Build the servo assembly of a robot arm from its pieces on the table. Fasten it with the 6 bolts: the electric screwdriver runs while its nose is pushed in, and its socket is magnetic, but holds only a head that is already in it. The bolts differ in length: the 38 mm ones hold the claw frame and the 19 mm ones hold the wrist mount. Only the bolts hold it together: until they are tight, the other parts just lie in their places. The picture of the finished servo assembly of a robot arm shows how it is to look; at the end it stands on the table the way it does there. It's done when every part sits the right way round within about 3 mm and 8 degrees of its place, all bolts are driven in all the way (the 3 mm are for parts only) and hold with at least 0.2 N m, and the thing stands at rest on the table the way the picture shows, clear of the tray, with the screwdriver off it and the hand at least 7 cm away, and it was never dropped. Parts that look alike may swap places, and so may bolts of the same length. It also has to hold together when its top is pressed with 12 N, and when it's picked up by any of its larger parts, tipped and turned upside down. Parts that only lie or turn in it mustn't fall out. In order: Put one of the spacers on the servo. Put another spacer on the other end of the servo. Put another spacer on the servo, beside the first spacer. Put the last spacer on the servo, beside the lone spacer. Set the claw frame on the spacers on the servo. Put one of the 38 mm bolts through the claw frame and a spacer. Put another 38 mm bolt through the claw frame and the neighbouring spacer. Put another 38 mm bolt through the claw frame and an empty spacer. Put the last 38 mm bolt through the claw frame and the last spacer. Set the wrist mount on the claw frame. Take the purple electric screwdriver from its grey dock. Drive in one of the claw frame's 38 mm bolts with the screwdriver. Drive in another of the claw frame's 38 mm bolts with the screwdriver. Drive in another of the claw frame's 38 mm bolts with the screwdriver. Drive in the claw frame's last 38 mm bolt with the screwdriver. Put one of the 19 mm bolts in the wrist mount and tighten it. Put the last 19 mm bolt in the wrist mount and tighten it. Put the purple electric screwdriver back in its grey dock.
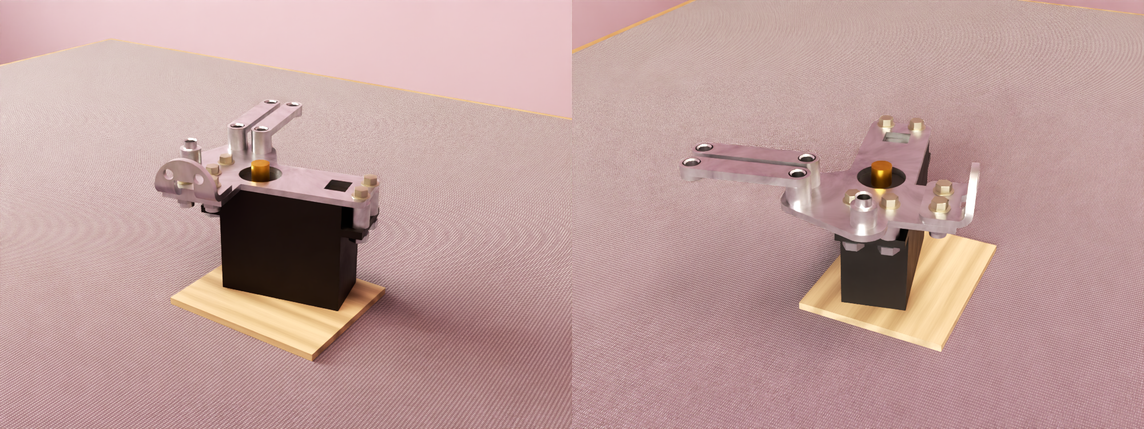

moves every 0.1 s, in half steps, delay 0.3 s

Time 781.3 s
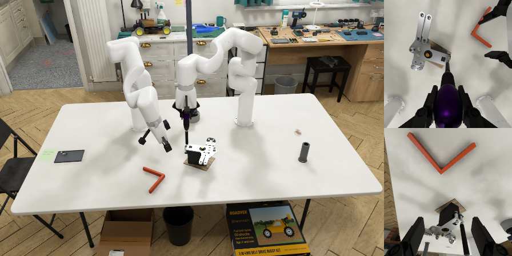C535 R461746568527596512460500592080e412653656 L487720593498600501400498495035e565653668

L504516498
hold
hold
hold
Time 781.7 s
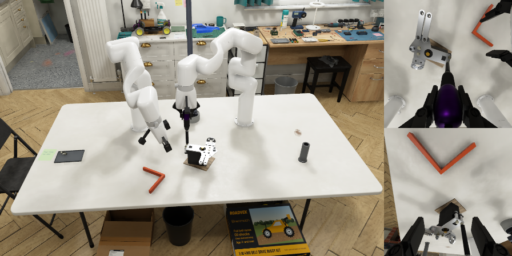C535 R461746568527596512460500592080e412653656 L488721592499600501400499495035e564653668

L506518500
L500498500500500500500
L496498502
hold
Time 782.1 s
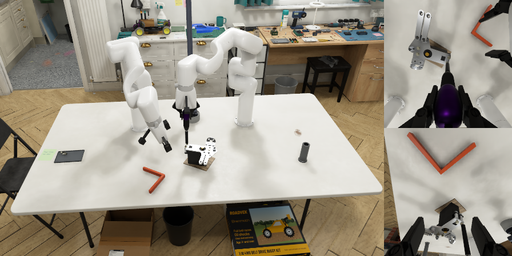C535 R461746568527596512460500592080e412653656 L488721592499600502400500495035e564653667

hold
hold
hold
hold
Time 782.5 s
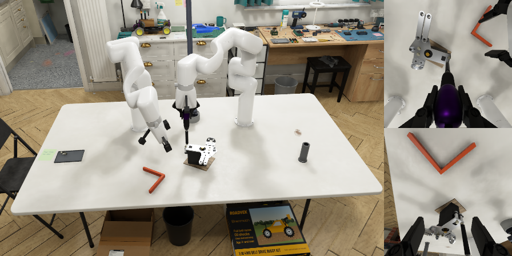C535 R461746568527596512460500592080e412653656 L488720593498600502400498495035e564653668

hold
hold
L502504500
L504504498498500500500
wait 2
L500504500
L500502502
L498502502
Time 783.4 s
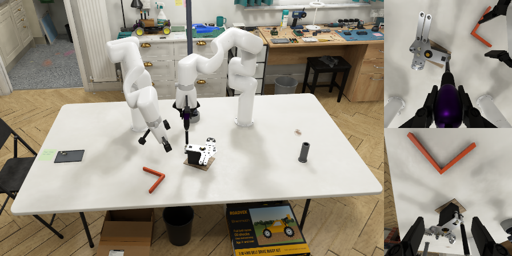C535 R461746568527596512460500592080e412653656 L488720593498600501400498495035e565653668

L496502500
hold
L496502498
L498502498
L500502496
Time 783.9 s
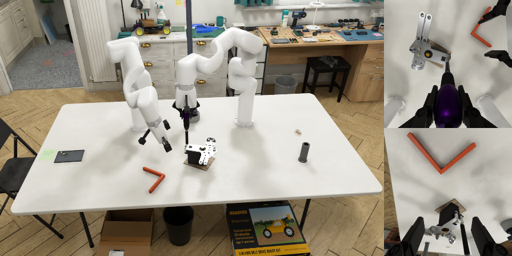C535 R461746568527596512460500592080e412653656 L487720593499600501400499495035e564653668

hold
L502502496
hold
L504502498
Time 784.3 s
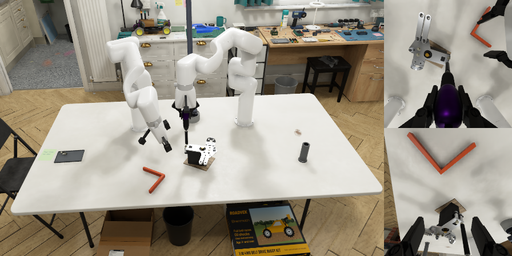C535 R461746568527596512460500592080e412653656 L487720592498600501400499495035e564653667

hold
L504502500
L504502502
L502502504
